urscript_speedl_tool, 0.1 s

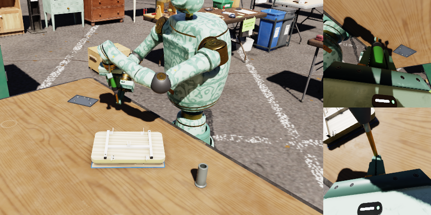R -182 768 1500, -17 67 -73, -98 0 22, 2. L -196 638 1437, 8 93 37, -99 3 14, 33. Base. Camera 849, 3 47 88, 100 -6 0

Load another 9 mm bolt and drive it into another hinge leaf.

speedl(in_tool([-0.002, 0.006, 0.007, 0.00, 0.00, 0.00]), a=5) # right
rq_move(219) # right
speedl(in_tool([0.000, 0.000, 0.000, 0.00, 0.00, 0.00]), a=5) # left
rq_move(201) # left
set_base([0.000, 0.000, 0.00])
